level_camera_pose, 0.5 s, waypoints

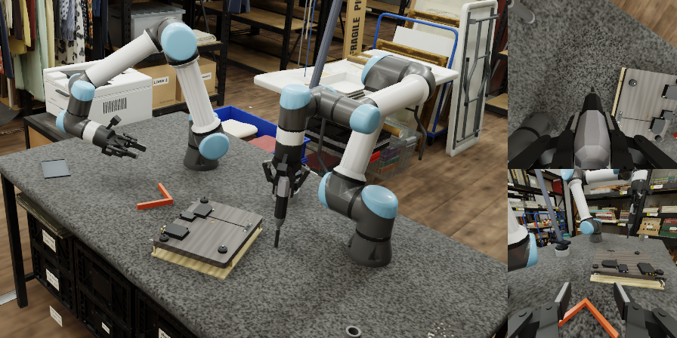R -337 835 1751, 95 23 -23, -24 -1 -97, 60. L 149 729 1356, 0 100 -1, -97 0 24, 32. Camera 1032, 4 44 90, 100 -9 0
R416709688595523477476499403060 L537682589500600499403500524032

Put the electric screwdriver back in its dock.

R416709688595523477477499403060 L552679563500600498403501524022
